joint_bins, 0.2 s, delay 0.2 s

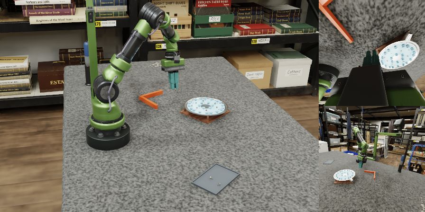R joints -4 32 48 104 -57 77 -54, 319 234 866, 3 -18 -98, 99 17 0, 6. Camera -90 -1337 1534, 19 88 -43, 98 -21 1

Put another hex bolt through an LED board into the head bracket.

167 126 138 136 150 101 138 9
